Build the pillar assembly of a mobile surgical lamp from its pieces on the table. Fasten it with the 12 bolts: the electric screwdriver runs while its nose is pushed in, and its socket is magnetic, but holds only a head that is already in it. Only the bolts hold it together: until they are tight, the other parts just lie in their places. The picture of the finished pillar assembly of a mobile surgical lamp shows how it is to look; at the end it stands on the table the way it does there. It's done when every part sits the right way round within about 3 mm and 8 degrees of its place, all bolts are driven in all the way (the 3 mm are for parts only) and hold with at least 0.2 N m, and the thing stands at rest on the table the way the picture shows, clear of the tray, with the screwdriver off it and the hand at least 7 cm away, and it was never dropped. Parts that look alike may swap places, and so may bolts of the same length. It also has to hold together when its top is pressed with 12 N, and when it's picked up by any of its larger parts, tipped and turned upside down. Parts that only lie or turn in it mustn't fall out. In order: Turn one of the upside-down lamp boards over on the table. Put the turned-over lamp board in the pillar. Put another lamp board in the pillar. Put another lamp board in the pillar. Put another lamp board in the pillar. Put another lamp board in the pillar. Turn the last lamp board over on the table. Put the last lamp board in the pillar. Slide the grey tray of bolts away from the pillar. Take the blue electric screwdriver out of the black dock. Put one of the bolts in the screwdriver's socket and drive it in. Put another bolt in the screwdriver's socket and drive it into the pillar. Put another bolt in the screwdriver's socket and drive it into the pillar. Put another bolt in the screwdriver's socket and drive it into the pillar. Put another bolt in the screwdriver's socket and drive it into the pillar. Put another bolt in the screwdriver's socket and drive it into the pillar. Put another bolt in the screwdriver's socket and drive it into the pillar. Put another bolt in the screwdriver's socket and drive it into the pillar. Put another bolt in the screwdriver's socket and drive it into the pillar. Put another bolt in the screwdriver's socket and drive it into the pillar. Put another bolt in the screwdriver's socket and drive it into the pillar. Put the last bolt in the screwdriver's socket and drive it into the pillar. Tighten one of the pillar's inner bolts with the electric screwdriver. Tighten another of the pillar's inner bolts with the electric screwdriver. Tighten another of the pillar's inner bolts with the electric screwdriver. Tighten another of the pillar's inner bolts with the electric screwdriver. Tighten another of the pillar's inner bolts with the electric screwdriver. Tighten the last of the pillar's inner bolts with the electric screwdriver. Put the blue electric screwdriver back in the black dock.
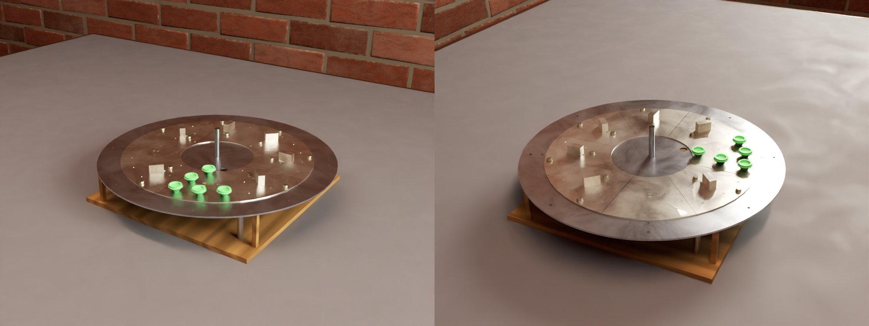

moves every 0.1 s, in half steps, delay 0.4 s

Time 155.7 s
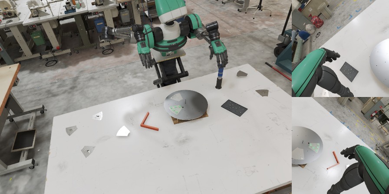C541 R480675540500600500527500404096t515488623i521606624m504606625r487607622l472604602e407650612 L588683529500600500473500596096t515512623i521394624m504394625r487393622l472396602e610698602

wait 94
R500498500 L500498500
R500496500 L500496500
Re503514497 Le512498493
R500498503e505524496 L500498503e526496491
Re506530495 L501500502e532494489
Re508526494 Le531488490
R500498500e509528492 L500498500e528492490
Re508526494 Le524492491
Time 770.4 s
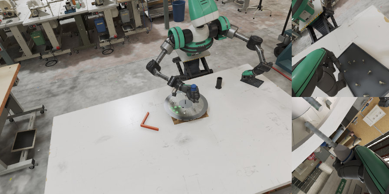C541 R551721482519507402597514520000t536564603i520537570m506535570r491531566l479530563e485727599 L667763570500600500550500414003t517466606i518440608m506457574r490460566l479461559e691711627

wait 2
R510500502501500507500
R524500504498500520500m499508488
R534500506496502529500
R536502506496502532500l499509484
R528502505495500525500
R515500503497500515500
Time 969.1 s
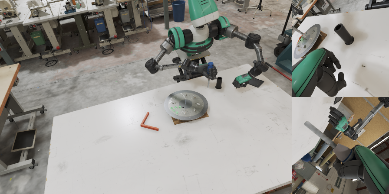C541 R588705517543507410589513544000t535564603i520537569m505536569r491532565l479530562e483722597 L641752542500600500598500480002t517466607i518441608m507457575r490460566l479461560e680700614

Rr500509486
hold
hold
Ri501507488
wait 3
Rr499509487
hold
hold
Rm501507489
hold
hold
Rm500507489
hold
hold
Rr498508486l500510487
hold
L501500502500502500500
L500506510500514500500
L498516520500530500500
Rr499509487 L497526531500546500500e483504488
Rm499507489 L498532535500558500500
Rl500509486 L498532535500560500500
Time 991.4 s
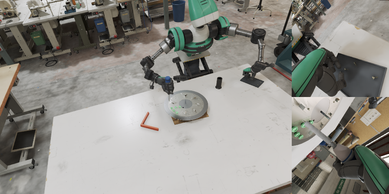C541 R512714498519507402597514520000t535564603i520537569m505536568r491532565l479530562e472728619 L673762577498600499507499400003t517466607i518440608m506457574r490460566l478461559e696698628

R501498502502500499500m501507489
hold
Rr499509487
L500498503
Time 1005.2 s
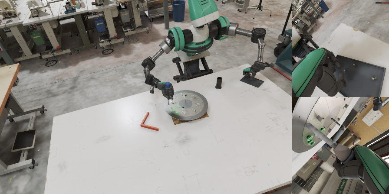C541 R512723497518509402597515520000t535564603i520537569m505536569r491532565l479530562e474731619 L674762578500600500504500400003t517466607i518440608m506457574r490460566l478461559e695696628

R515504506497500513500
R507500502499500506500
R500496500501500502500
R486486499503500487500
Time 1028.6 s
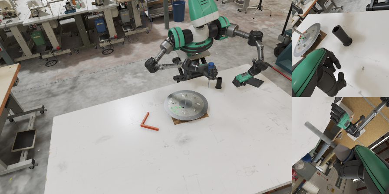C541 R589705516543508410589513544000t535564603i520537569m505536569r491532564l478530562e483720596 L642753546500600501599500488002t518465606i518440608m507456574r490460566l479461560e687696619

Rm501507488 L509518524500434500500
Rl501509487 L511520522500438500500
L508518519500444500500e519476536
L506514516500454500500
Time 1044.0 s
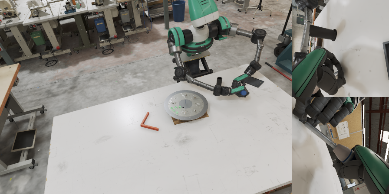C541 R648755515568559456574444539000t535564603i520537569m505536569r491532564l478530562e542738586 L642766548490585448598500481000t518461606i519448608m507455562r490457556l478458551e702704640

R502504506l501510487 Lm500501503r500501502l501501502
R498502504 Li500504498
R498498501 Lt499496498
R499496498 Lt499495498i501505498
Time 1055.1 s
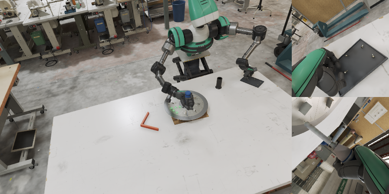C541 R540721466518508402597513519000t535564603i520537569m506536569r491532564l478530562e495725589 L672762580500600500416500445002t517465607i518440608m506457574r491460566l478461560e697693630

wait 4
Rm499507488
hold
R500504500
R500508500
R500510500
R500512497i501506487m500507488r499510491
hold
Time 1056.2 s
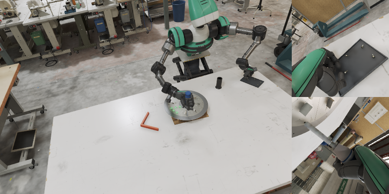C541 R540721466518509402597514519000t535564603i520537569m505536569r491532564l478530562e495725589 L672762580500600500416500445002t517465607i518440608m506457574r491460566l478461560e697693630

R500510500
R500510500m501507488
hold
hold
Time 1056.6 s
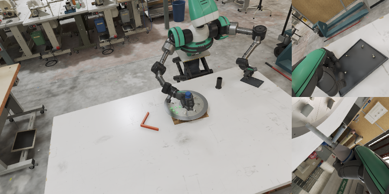C541 R540722466518509402597513519000t535564603i520537569m505536569r491532564l478530562e495725589 L672762580500600500416500445002t517465607i518440608m506457574r491460566l478461560e697693630

R503510500
hold
R501510502
hold
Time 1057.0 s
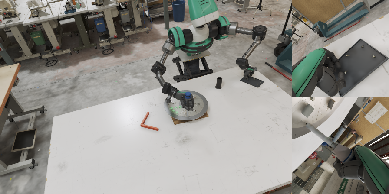C541 R540722466518509402597513519000t535564603i520537569m506536569r491532564l478530562e495725589 L672762580500600500416500445002t517465607i518440608m506457574r491460566l478461560e697693630

R500510500r499510490
hold
hold
hold
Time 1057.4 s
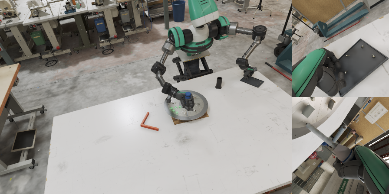C541 R540723466518509402597514519000t535564603i520537569m506536569r491532564l478530562e495725589 L672762580500600500416500445002t517465607i518440608m506457574r491460566l478461560e697693630

hold
R501510502
hold
hold
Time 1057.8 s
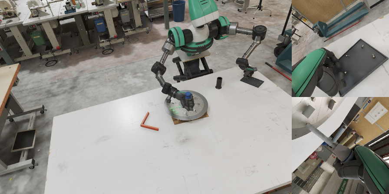C541 R540723466518509402597514519000t535564603i520537569m506536569r491532564l478530562e495725589 L672762580500600500416500445002t517465607i518440608m506457574r491460566l478461560e697693630

R502510499m500507488
hold
hold
hold
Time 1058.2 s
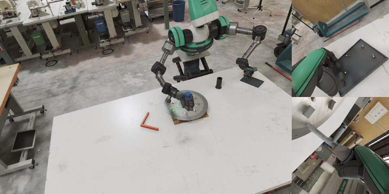C541 R540723466518509402597514519000t535564603i520537569m506536569r491532564l478530562e495726589 L672762580500600500416500445002t517465607i518440608m506457574r491460566l478461560e697693630

R500510500
hold
hold
hold
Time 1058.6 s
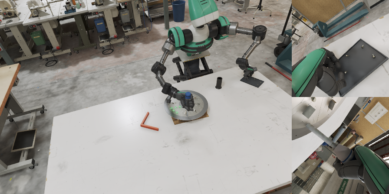C541 R540723466518509402597514519000t535564603i520537569m505536569r491532564l478530562e496725589 L672762580500600500416500445002t517465607i518440608m506457574r491460566l478461560e697693630

hold
hold
hold
hold
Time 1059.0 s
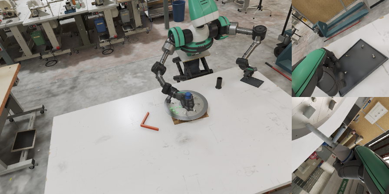C541 R540723466518509402597514519000t535564603i520537569m505536569r491532564l478530562e496726589 L672762580500600500416500445002t517465607i518440608m506457574r491460566l478461560e697693630

hold
hold
hold
hold
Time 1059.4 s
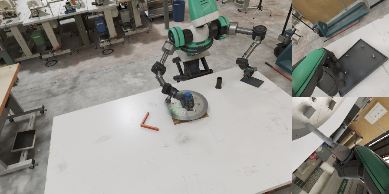C541 R540723466518509402597513519000t535564603i520537569m505536569r491532564l478530562e496726589 L672762580500600500416500445002t517465607i518440608m506457574r491460566l478461560e697693630

hold
R503508500
R513504503496500511500
R526500507494498524500i502506487
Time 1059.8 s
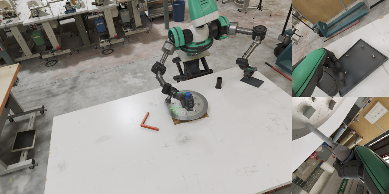C541 R540723466518509402597513519000t535564603i520537569m505536569r491532564l478530562e496726589 L672762580500600500416500445002t517465607i518440608m506457574r491460566l478461560e697693630

R533502509493500532500
R535506508493500532500e487482497
R528506505495500525500i501506487
R515504506499500514500
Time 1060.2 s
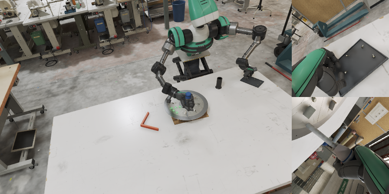C541 R542723466518509402596519519000t535564603i520537569m505536569r491532564l478530562e495724589 L672762580500600500416500445002t517465607i518440608m506457574r491460566l478461560e697693630

R507500502499500506500
R501494502500500500500
R489484499501500489500
R473472496504500473500
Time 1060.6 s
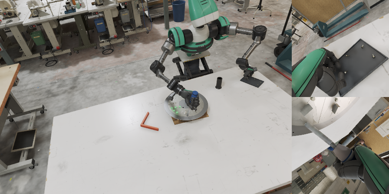C541 R548723468516508402591538518000t535564603i520537569m505536569r491532564l478530562e493721588 L672762580500600500416500445002t517465607i518440608m506457574r491460566l478461560e697693630

R465462495506500466500l501509486
R465466495507500468500
R475476495503500479500
hold
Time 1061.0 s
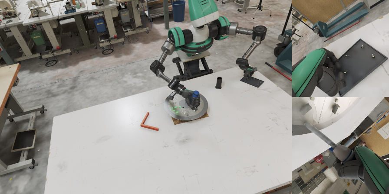C541 R548723468516508402591538518000t535564603i520537569m506536569r491532564l478530562e493721588 L672762579500600501416500445002t517465607i518440608m506457574r491460566l478461560e697693630

R500496500502500499500i500506487
R501498502
hold
hold
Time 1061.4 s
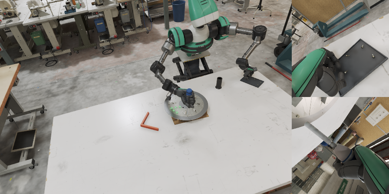C541 R541716466518508402597517520000t535564603i520537569m506536569r491532564l479530562e494723588 L672762580500600500416500445002t517465607i518440608m506457574r491460566l478461560e697693630

Rl500509487
hold
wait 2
Rm499507488
hold
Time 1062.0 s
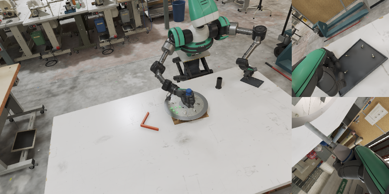C541 R541716466518508402597516520000t535564603i520537569m505536569r491532564l478530562e494723588 L672762580500600500416500445002t517465607i518440608m506457574r491460566l478461560e697693630

Ri501506487
hold
hold
Rm500507488
hold
hold
hold
hold
hold
Rm501507488
hold
hold
hold
hold
hold
hold
hold
Rm500507488
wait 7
Rm499507488
hold
hold
hold
hold
Rr498510491 L500500500
Rm500507488 L502504496498490501500e495490494
L504508492498480501500e489484486
Rr499510491 L505510491500480500500
L505512493500484500500e491494486
L503512497
Rm501507488 L502508499e495492494
L500504500500500500500
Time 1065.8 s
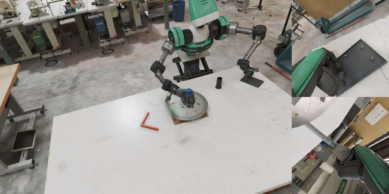C541 R541716466518508402597516520000t535564603i520537569m505536569r490532564l478530562e494722588 L672764578500600500422500438002t517465607i518440608m506457574r491460566l478461560e696691629

hold
hold
hold
R500498500
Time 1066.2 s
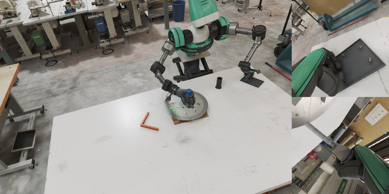C541 R541716466518508402597516520000t535564603i520537569m506536569r491532564l478530562e494723588 L673766577500600500425500434002t517465607i518440608m506457574r491460566l478461560e695690627

Lt500499500i500501500
Lt500496500i500505500
Lt500496500
Rm500507488 Lt500497500i500505500
L500498500t500498500i501505500
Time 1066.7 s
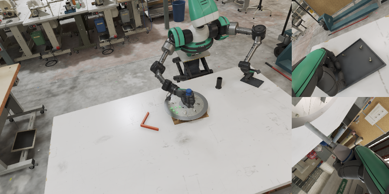C541 R541716466518508402597516520000t535564603i520537569m506536569r491532564l478530562e494723588 L673766577500600500425500434002t517465607i518440608m506457574r491460566l478461560e695690627

hold
L501500502t500497500
Lt500500499i500501500
Lt500498498i500502498r500500499l500500499
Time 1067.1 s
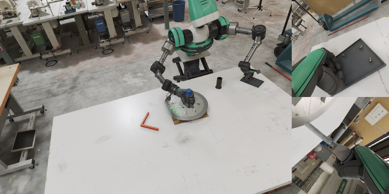C541 R541716466518508402597516520000t535564603i520537569m506536569r491532564l478530562e494723588 L673766577500600500425500434000t517462607i519445608m507457574r491460566l478461560e695690627

Lt501496497i501505497m500500497r500500497l501500497
L500498500t501494497i501506497
Rm499507488r499510490 Lm500500497r499500497l501499497
Lm500500497r499500497
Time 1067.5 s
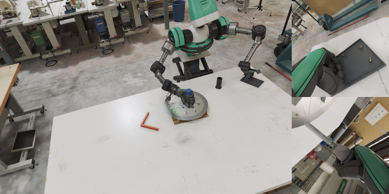C541 R541716466518508402597516520000t535564603i520537569m506536569r491532564l478530562e494723588 L673766577500600500425500434000t517461607i519448608m507457574r491460566l478461560e695690627

Lm500500497r500500497l500500498
Lm500500497r500500497l500500498
Li501506496m500500497l500500498e510564515
Lm500500497r500499497l500499498
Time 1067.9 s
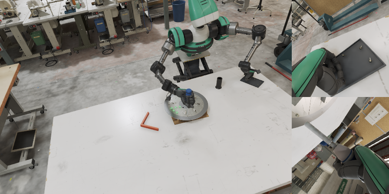C541 R541716466518508402597516520000t535564603i520537569m505536569r491532564l478530562e494723588 L673766577500600500425500434000t518461606i519448608m507456571r490460563l479460556e695690627

Rm500507488 Lm500500497l500499498
R503494503 L500498500m500500497r500499498l500499498
R509488505504500499500 L497486500502508499500m500499498r500499498e499482496
R522482508506498498500 L495472494503522500500l500499499e496462493
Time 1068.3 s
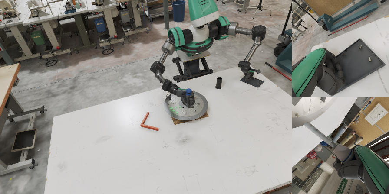C541 R541716466518508402597516519000t535564603i520537569m505536569r491532564l478530562e494723588 L672766577499600501425500434000t518461606i519449608m507456567r490460559l479460554e696698629

R541482515510494497500m501507488 L488476489506540498500m500499499r499499499e489448486
R558490522515492493500 L483490486509556498500r499499499e481444480
R566506526521492491500 L482498484510566497500
R572516524522490489500r499510491 L482498481510568497500e490476490
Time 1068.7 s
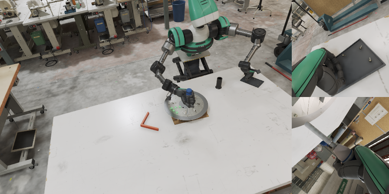C541 R542715467519509402597515520000t535564603i520537569m505536569r491532564l478530562e494722588 L672764577500600501422501437000t518461606i519449608m507456563r490458556l478459551e696694628

R576516523522488489500 L482500481510570497500
R577518524525488490500e523500487 L480500483510570497500
R576518526525490490500 L479498484510570497500
R574518524525490490500m500507488 L479498484510570497500
